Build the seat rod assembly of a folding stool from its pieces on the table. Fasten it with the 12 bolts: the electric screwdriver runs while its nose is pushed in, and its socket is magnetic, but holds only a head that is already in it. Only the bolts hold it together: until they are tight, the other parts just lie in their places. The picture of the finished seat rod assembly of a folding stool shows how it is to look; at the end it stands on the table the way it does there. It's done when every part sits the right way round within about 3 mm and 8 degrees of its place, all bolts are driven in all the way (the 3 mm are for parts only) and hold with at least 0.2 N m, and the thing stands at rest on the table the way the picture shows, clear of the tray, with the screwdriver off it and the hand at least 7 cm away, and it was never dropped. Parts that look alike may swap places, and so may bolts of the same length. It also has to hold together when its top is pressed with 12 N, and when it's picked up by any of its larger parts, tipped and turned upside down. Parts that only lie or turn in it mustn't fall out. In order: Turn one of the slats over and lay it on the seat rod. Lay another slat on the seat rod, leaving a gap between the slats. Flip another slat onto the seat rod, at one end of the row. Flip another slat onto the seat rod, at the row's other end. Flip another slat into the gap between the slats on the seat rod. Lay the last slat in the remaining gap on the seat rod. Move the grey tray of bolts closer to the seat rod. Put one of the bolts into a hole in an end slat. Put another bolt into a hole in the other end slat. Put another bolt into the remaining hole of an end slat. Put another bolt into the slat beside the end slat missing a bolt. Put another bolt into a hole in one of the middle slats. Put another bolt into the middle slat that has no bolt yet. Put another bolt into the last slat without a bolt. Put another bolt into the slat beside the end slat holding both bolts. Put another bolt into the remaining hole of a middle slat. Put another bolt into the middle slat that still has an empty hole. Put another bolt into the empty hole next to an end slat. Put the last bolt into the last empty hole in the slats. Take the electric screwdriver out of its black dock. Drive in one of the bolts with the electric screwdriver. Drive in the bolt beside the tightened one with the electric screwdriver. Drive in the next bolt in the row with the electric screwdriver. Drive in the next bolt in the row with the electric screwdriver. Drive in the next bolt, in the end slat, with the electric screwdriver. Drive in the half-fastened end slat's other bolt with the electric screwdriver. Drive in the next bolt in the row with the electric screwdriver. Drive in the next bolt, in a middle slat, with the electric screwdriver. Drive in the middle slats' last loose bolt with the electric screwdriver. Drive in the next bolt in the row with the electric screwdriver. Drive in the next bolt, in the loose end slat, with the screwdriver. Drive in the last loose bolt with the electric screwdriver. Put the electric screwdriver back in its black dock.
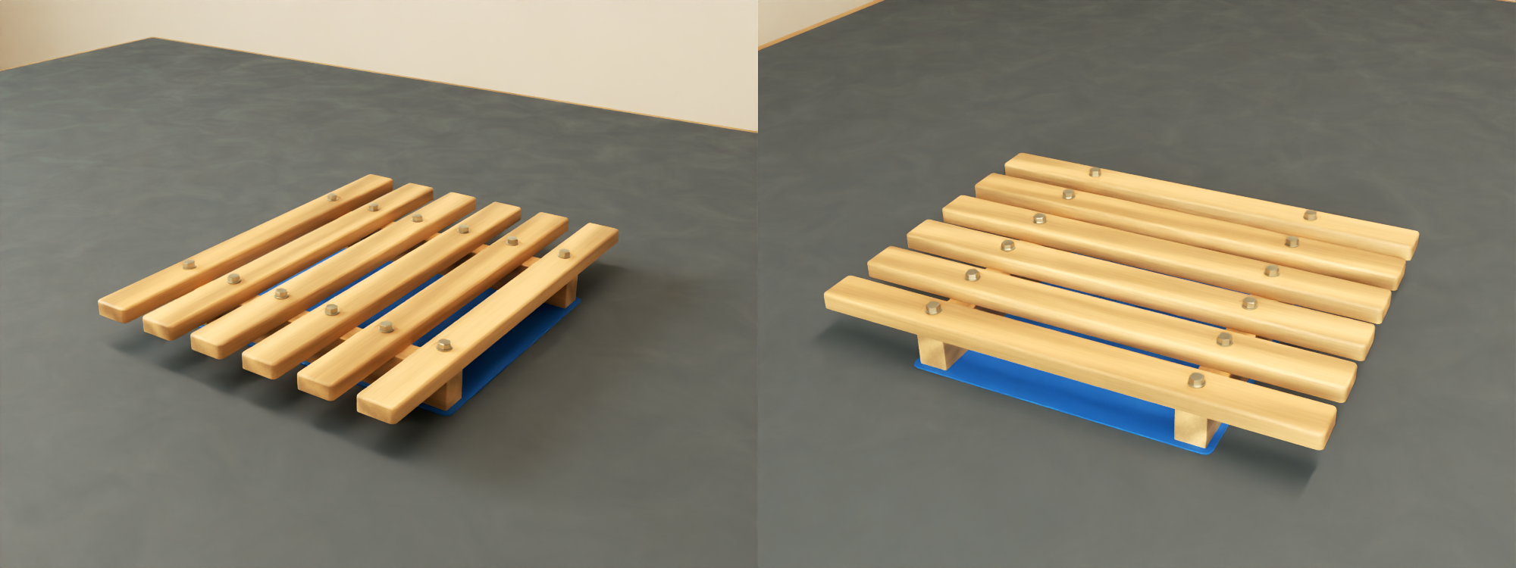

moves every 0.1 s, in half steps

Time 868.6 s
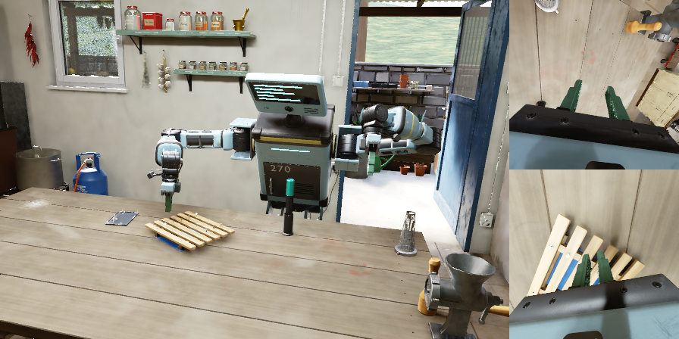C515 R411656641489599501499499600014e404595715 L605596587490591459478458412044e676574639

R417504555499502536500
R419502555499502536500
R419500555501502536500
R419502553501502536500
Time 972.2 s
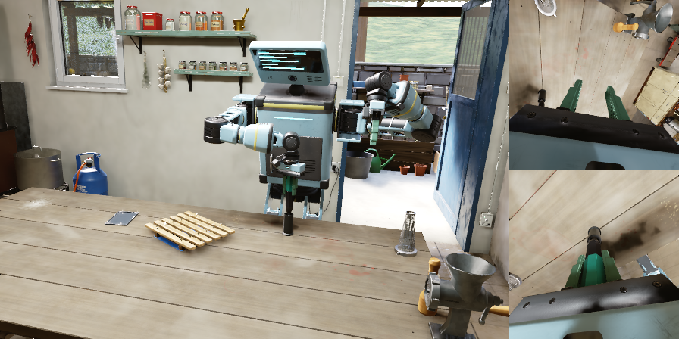C515 R539630631502600501418501557029e463569645 L605568587490591459478458412044e670560634

R502432500
R498428500
R496428501500502500500
R488436500500506500500
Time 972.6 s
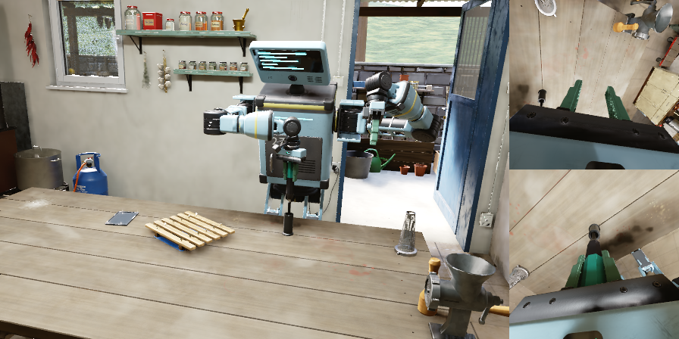C515 R539615632502600501418501558029e462561645 L605568587490591459478458412044e670560634

R477446495500512500500
R463460493500518500500
R450472491500524502500
R439484487500530502500
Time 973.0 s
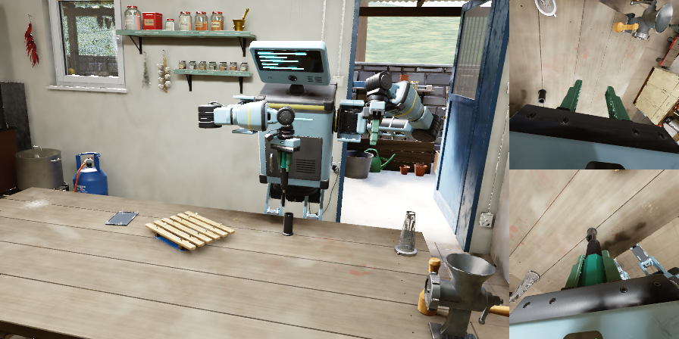C515 R531606630501600500427501568029e455556648 L605568587490591459478458412044e670560634

R433494484500534500500
R427502485500536500500
R425506485500536502500
R425508485500536502500
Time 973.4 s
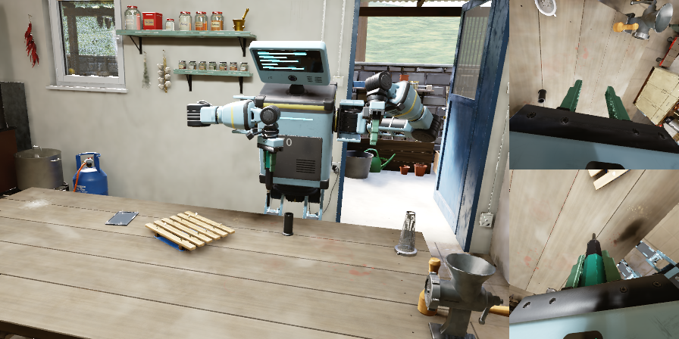C515 R515606627501600500448501585029e443557655 L605568587490591459478458412044e670560634

R425508485500536500500e447500538
R425508487500536500500
R427510487500536502500
R427512487500536502500
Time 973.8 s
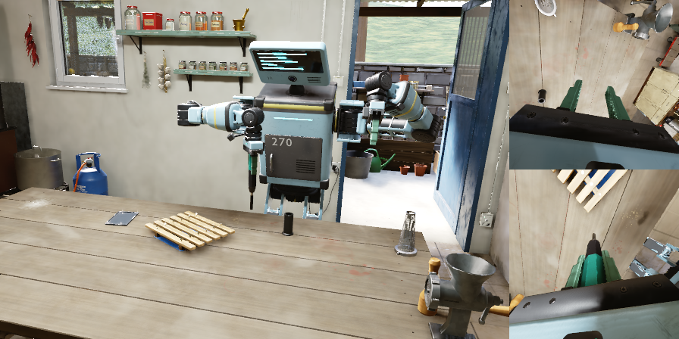C515 R499608624501600500474500597029e432558663 L605568587490591459478458412044e670560634

R427516487500536500500
R427516485500536500500
R427518487500536502500
R429520488500536502500
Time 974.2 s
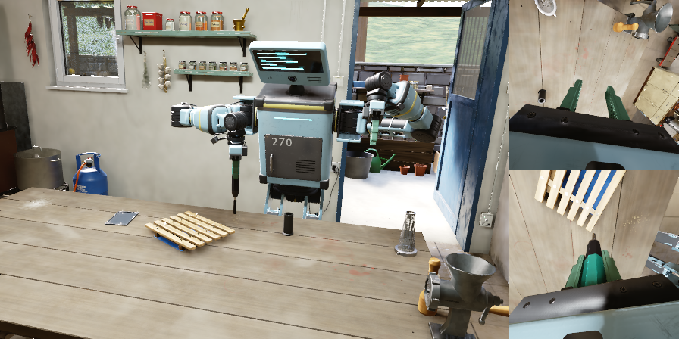C515 R482613620500600500502500600029e424561672 L605568587490591459478458412044e670560634

R433522488500534502500
R442522488500530500500
R452522493500526500500e485504522
R463522497500518500500
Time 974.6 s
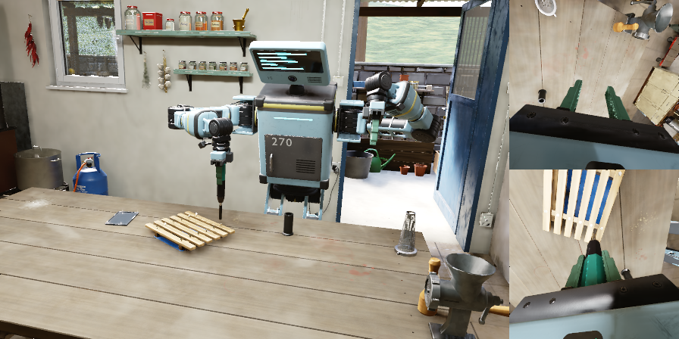C515 R469618618500600500525500597029e420563678 L605568587490591459478458412044e670560634

R475518498500512502500
R488514498
R496508499
R500504500
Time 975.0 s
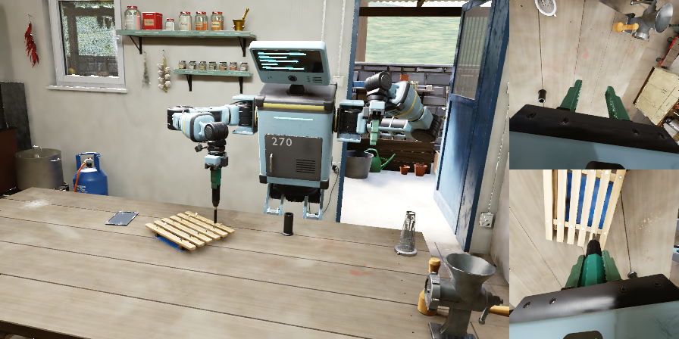C515 R466622618499600500531500595029e419564679 L605568587490591459478458412044e670560634

hold
hold
R500498500
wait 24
R500500500
R498502502
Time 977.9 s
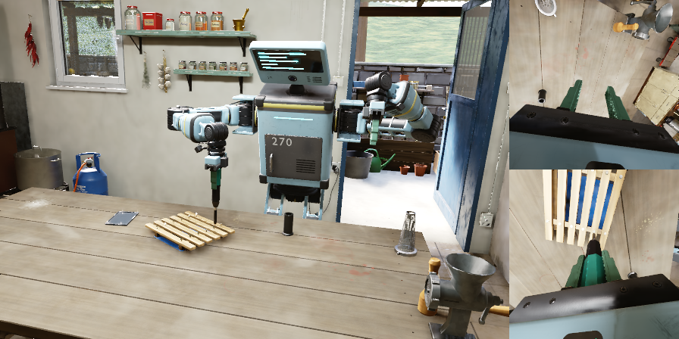C515 R466622618499600500530500595029e419564679 L605568587490591459478458412044e670560634

R496508503
R495512505
R495514505
R498514502
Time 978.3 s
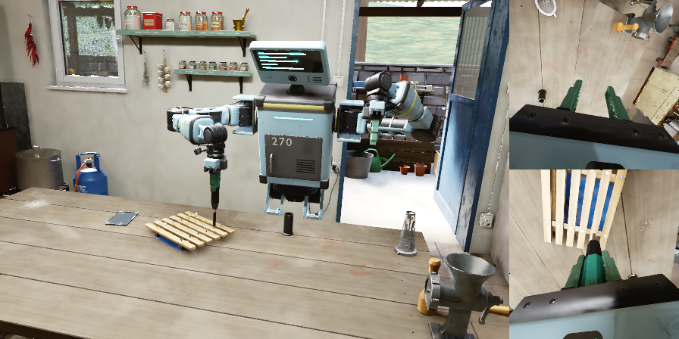C515 R465625619499600500530500595029e418566680 L605568587490591459478458412044e670560634

R500512502
R500510502
R500514502
R498514500
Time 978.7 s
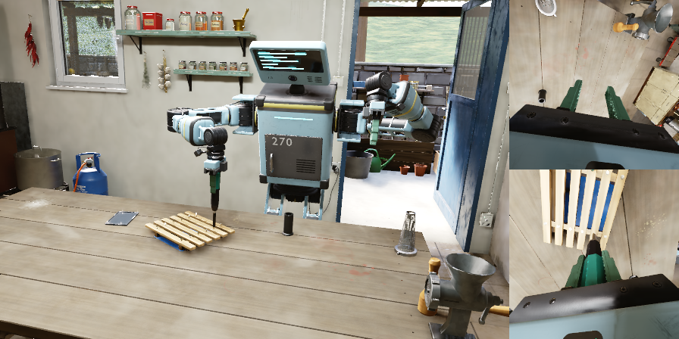C515 R465627619499600500530501595029e418566680 L605568587490591459478458412044e670560634

R498514502
R498516502
hold
hold
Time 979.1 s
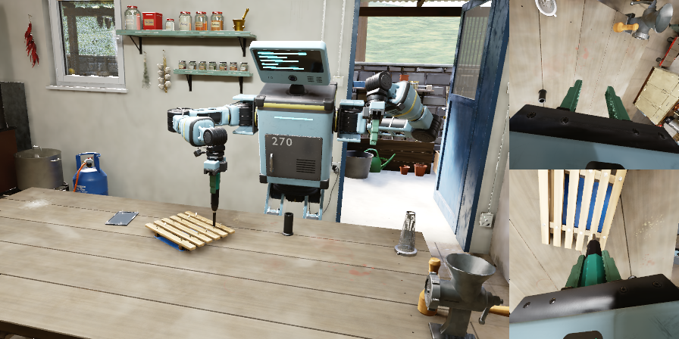C515 R465627619499600501530499595029e419566680 L605568587490591459478458412044e670560634

hold
hold
R500518500
hold
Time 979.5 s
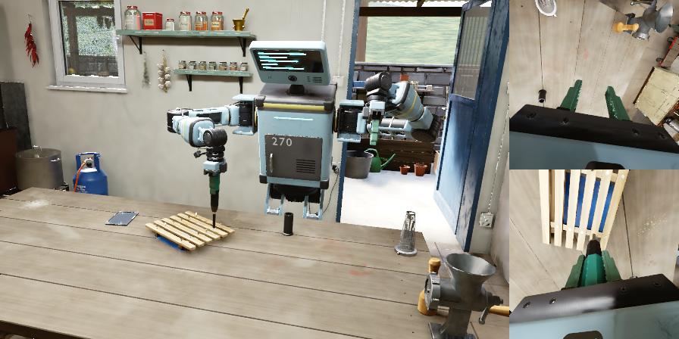C515 R464628619499600501530500595029e419567680 L605568587490591459478458412044e670560634

hold
hold
hold
hold
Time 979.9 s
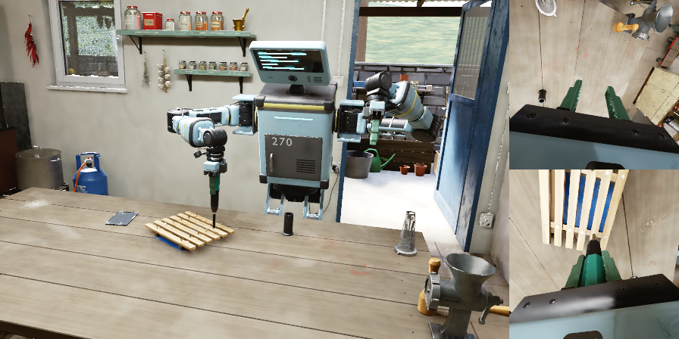C515 R464628619499600501530500595029e419567680 L605568587490591459478458412044e670560634

hold
hold
R500510500
hold
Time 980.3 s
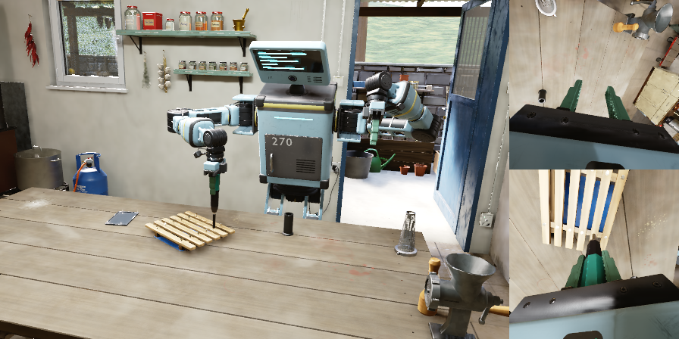C515 R464628619499600501530500595029e419567680 L605568587490591459478458412044e670560634

R500510500
hold
R500510500
hold
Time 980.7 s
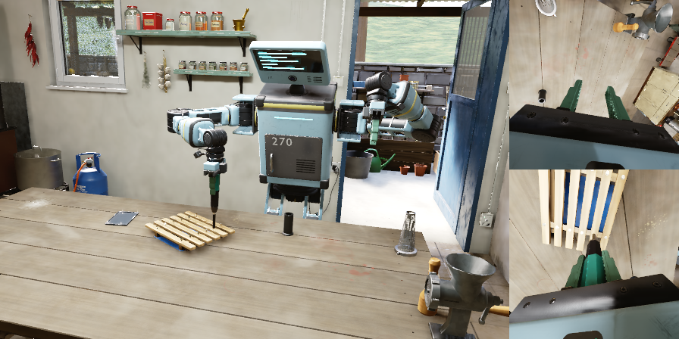C515 R464628619499600501530500595029e419567680 L605568587490591459478458412044e670560634

R500510500
hold
R500510500
hold
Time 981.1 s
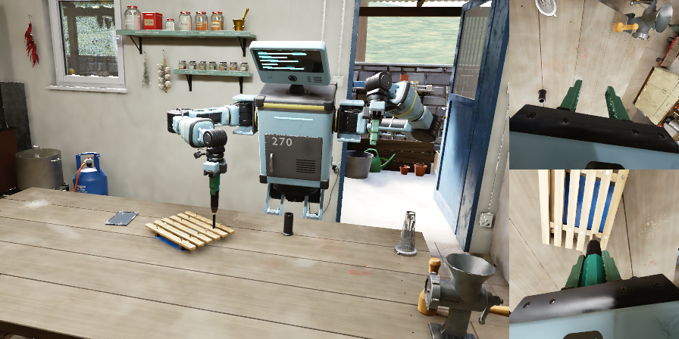C515 R464628619499600501530500595029e419567680 L605568587490591459478458412044e670560634

R500510500
hold
R500512502
hold
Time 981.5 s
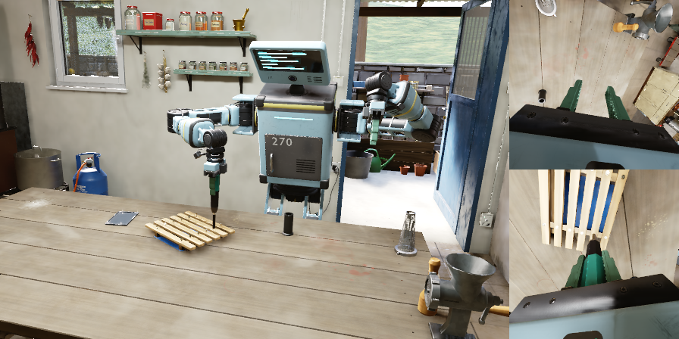C515 R464628619499600500530500595029e419567680 L605568587490591459478458412044e670560634

hold
hold
hold
R500512500
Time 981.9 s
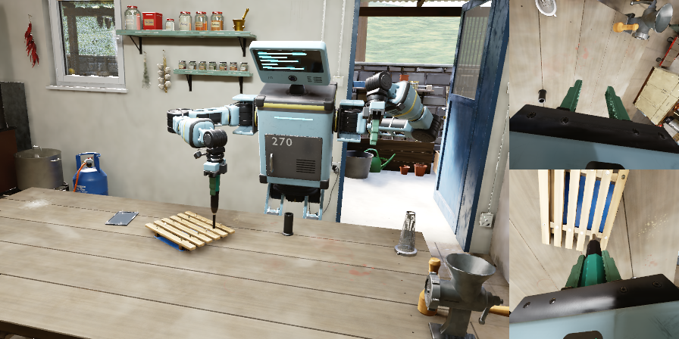C515 R464629619499600500530500595029e419567680 L605568587490591459478458412044e670560634

hold
hold
hold
hold
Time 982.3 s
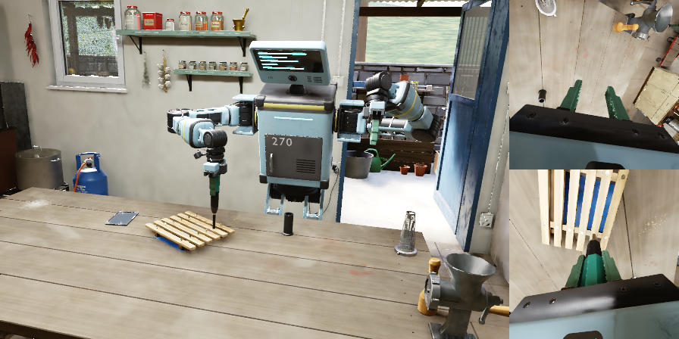C515 R464629619499600500530500595029e419567680 L605568587490591459478458412044e670560634

hold
hold
hold
hold
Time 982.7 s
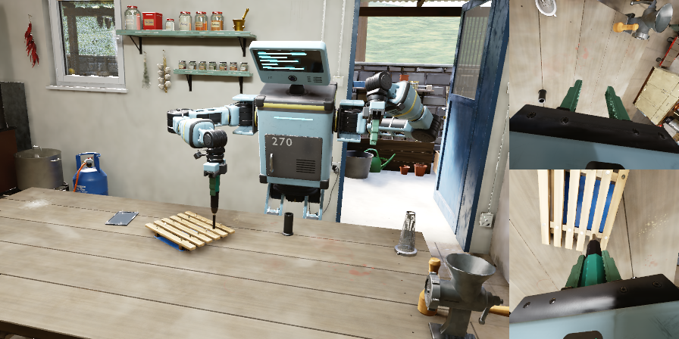C515 R464629619499600500530500595029e419567680 L605568587490591459478458412044e670560634

hold
hold
hold
hold
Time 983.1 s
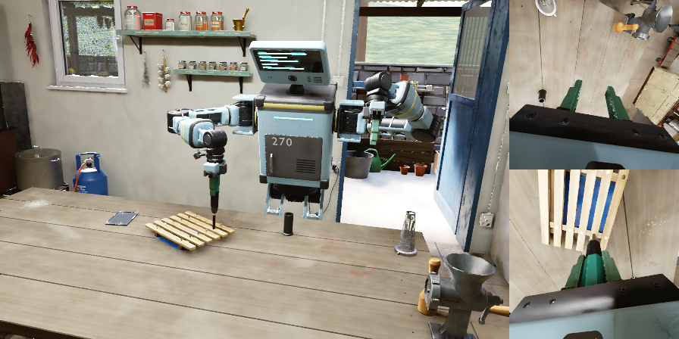C515 R464629619499600501529500596029e419567680 L605568587490591459478458412044e670560634

hold
R500508500500502498500
hold
hold
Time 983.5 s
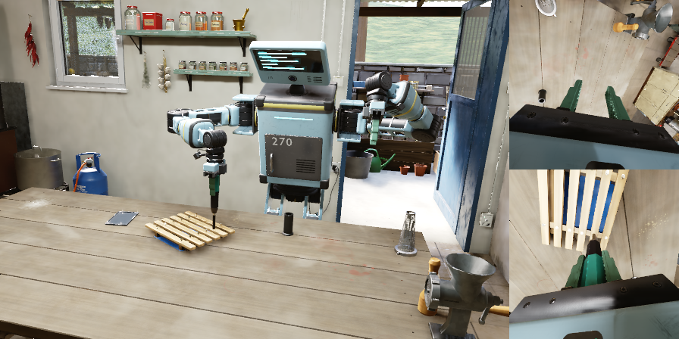C515 R464629619499600501531500595029e418567680 L605568587490591459478458412044e670560634

hold
hold
hold
hold
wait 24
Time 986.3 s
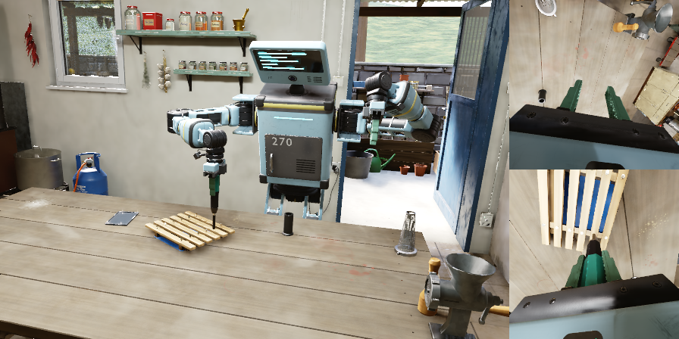C515 R464629619499600501531500595029e418567680 L605568587490591459478458412044e670560634

hold
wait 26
R502502500
R500494500
R500484500
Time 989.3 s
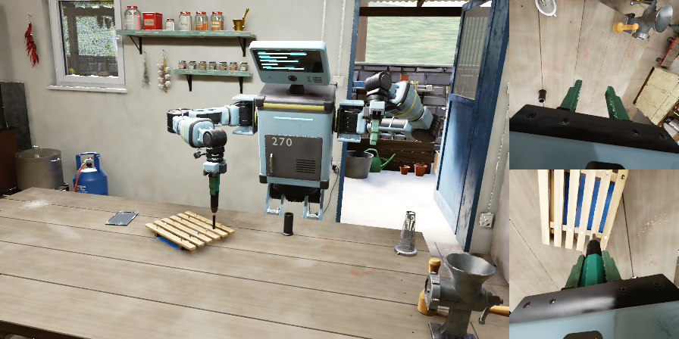C515 R464628619499600501531500595029e418567680 L605568587490591459478458412044e670560634

R498474498
R488468488
R478478477
R473490470
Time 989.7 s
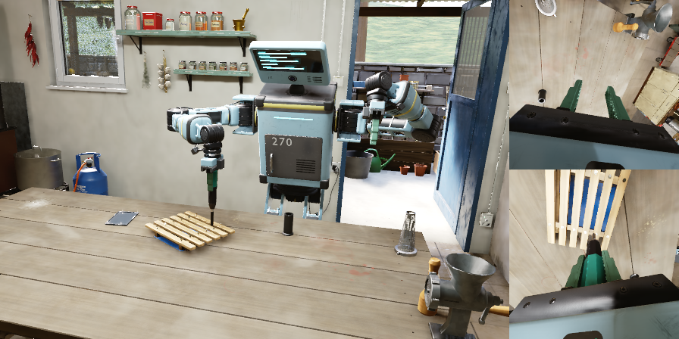C515 R462623616500600501531500595029e419565680 L605568587490591459478458412044e670560634

R473500468
R483510480
R495512493
R500510500
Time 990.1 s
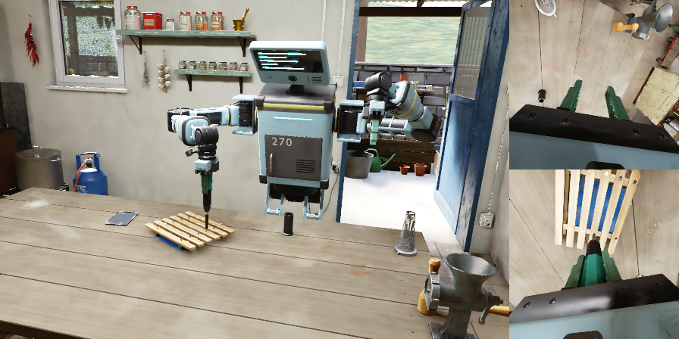C515 R458625611500600500531500595029e420566678 L605568587490591459478458412044e670560634

R500510500
R500510500
R500510500e500498500
R500512500
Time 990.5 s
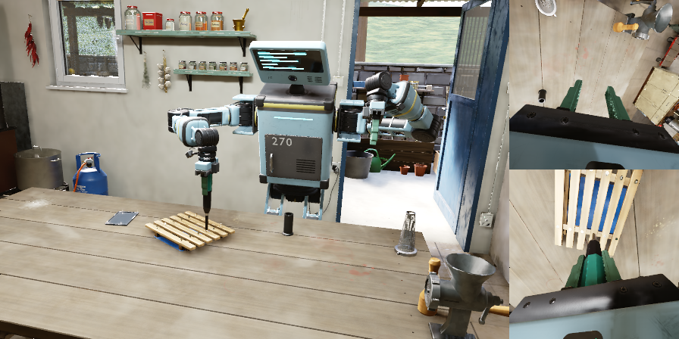C515 R458626611500600500531500595029e420566678 L605568587490591459478458412044e670560634

R500514500
R500514502
R501514504
hold
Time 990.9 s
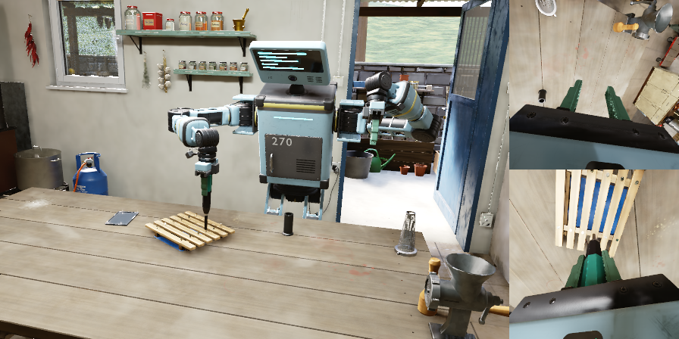C515 R457627611498600501531500595029e420566678 L605568587490591459478458412044e670560634

R502514500
hold
hold
R500516502500500498500
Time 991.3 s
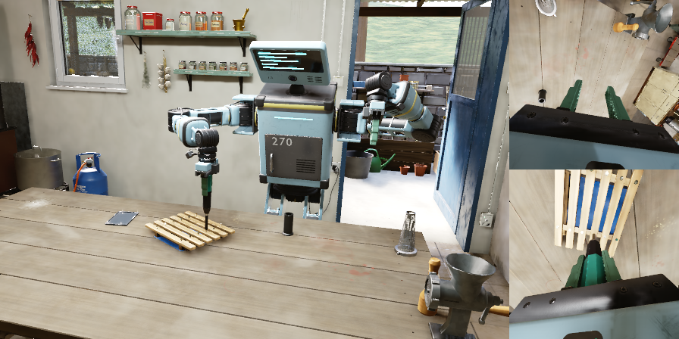C515 R458627611500600501531499595029e420566678 L605568587490591459478458412044e670560634

hold
hold
R502516500
hold
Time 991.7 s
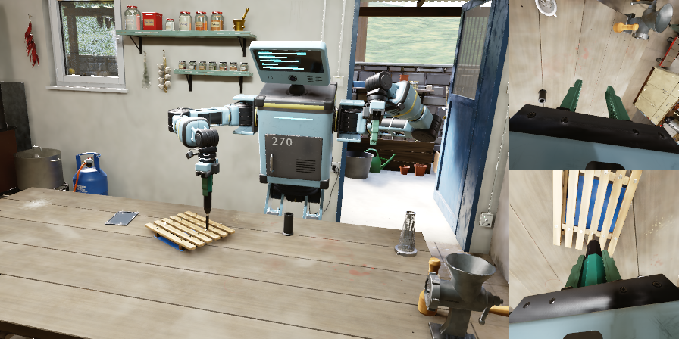C515 R458627611500600500531500595029e420567678 L605568587490591459478458412044e670560634

hold
R499518504
hold
hold
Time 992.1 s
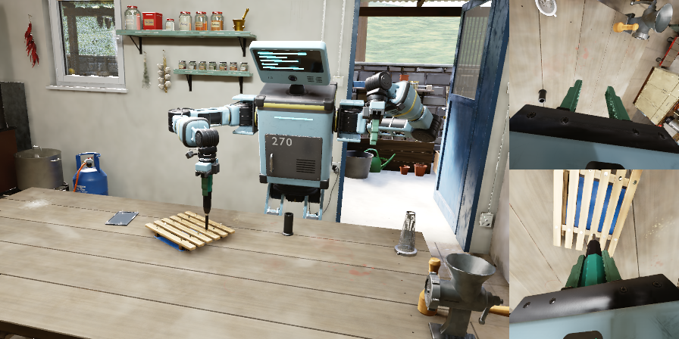C515 R458627612500600501531499595029e420566678 L605568587490591459478458412044e670560634

hold
hold
hold
hold
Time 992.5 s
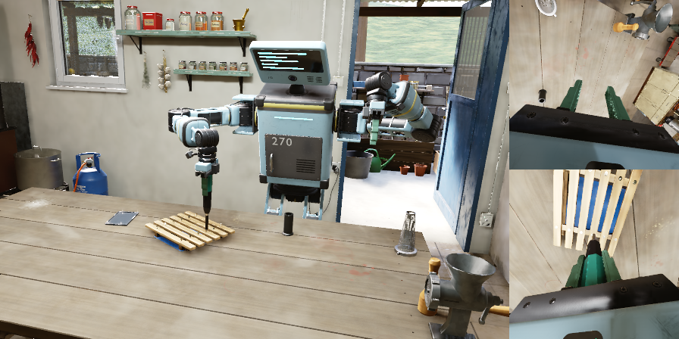C515 R458627611500600501531499595029e420566678 L605568587490591459478458412044e670560634

R496520499
R498520502
hold
hold
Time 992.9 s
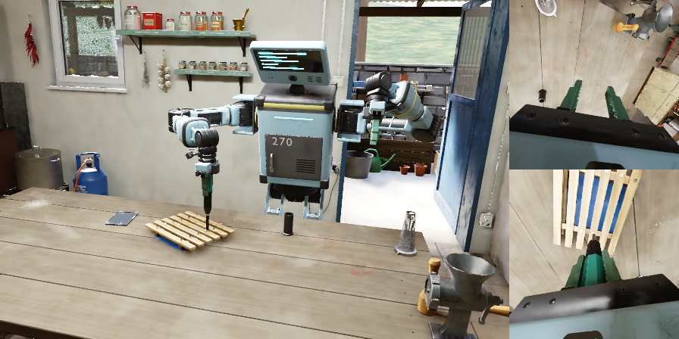C515 R458627611500600500531500595029e420567678 L605568587490591459478458412044e670560634

hold
R503522504
hold
hold
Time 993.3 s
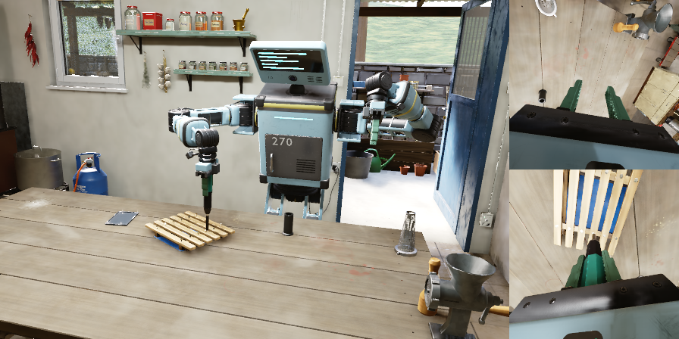C515 R458627611500600500531500595029e420567678 L605568587490591459478458412044e670560634

hold
hold
hold
hold
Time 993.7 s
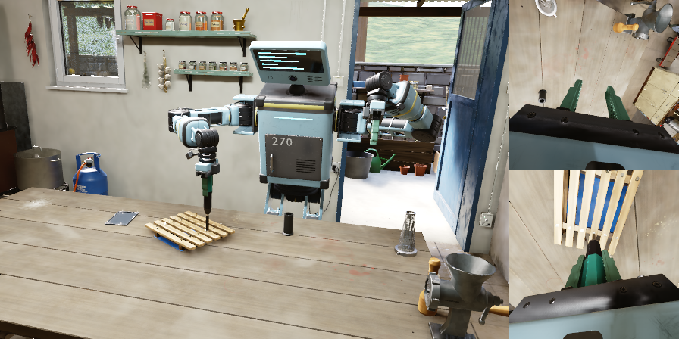C515 R458627611500600499531501595029e420567678 L605568587490591459478458412044e670560634

R497524507
hold
hold
hold
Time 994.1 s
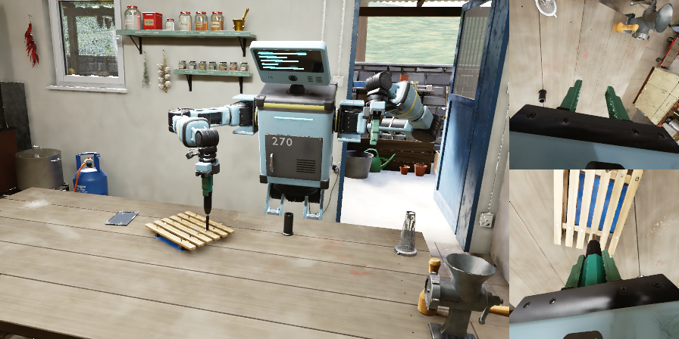C515 R458627611500600499531501595029e420567678 L605568587490591459478458412044e670560634

hold
hold
hold
hold
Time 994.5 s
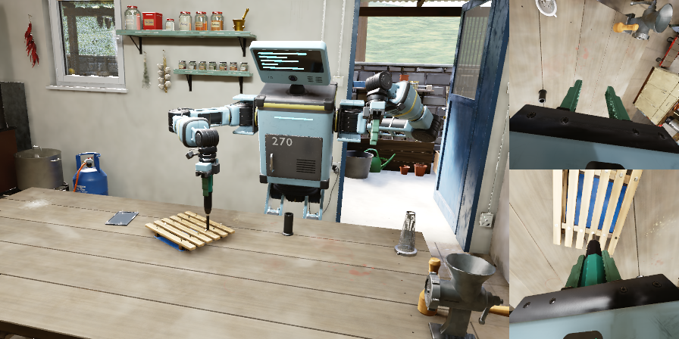C515 R458627611500600499531501595029e420567678 L605568587490591459478458412044e670560634

hold
hold
hold
hold
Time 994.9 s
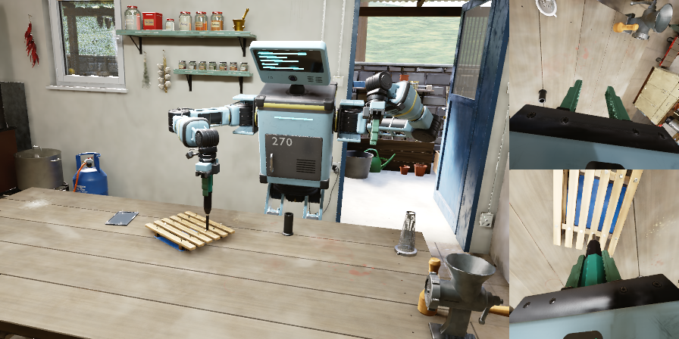C515 R458627611500600500531500595029e420567678 L605568587490591459478458412044e670560634

hold
hold
hold
hold
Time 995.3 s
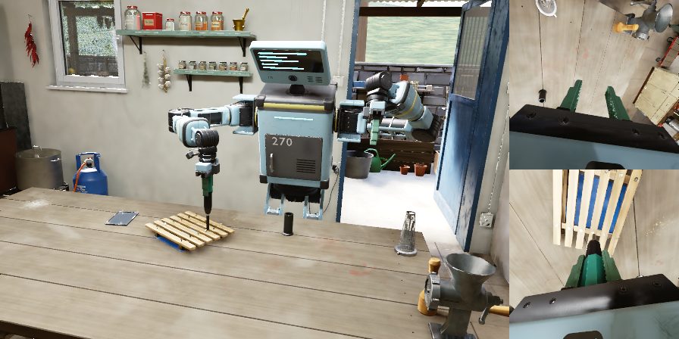C515 R458627611500600499531500595029e420567678 L605568587490591459478458412044e670560634

hold
hold
hold
hold
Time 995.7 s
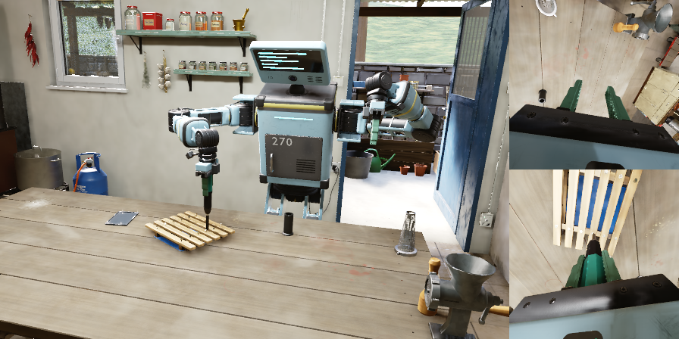C515 R458627611500600500531500595029e420567678 L605568587490591459478458412044e670560634

hold
hold
hold
hold
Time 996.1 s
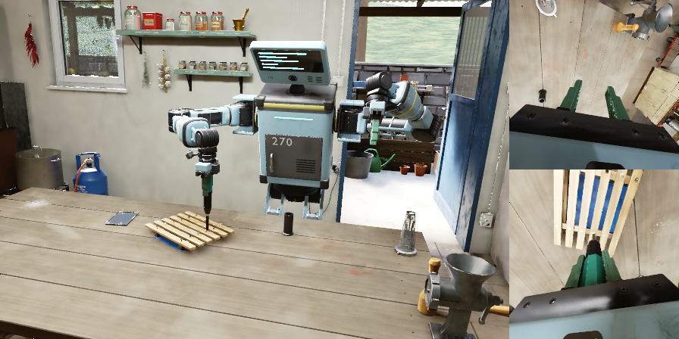C515 R458627611500600499531501595029e420567678 L605568587490591459478458412044e670560634

hold
hold
R500522498
hold
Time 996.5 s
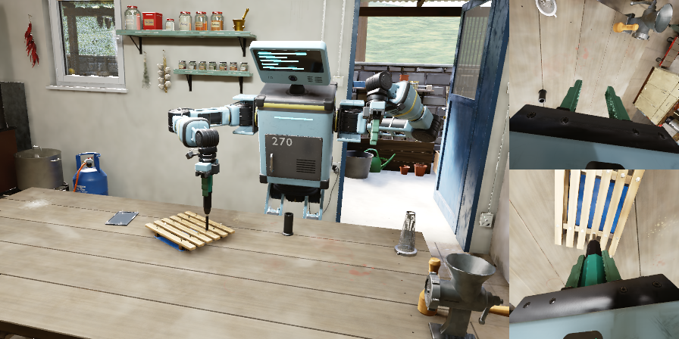C515 R458627611499600499531501595029e420567678 L605568587490591459478458412044e670560634

hold
hold
hold
hold
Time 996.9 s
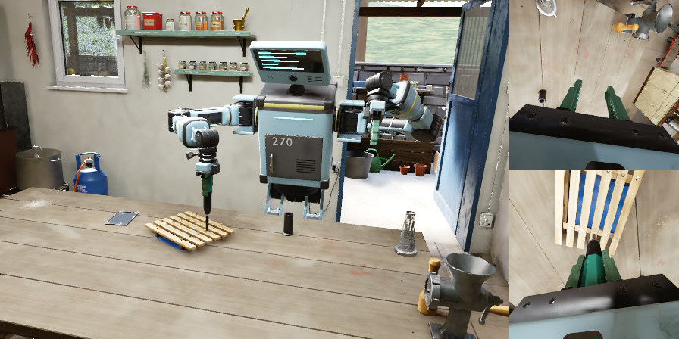C515 R458627611499600499531501595029e420567678 L605568587490591459478458412044e670560634

hold
hold
hold
hold
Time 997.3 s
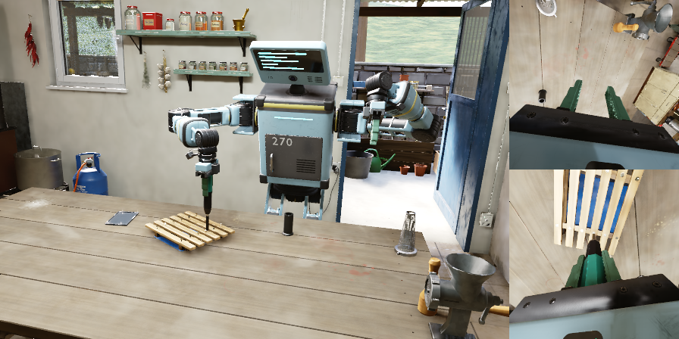C515 R458627611500600499531501595029e420567678 L605568587490591459478458412044e670560634

hold
hold
hold
hold
